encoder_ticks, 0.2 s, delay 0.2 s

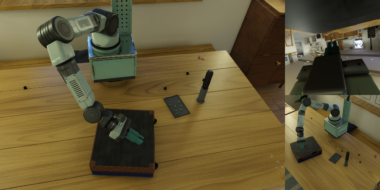R joints 37 65 37 100 68 29 31, 571 51 154, 41 77 -49, -88 47 -2, 6. Camera 1063 -76 973, -66 17 -73, 20 98 5
2474,2790,2471,3186,2824,2382,2405,6

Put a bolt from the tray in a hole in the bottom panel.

2578,2877,2453,3074,2778,2568,2404,0
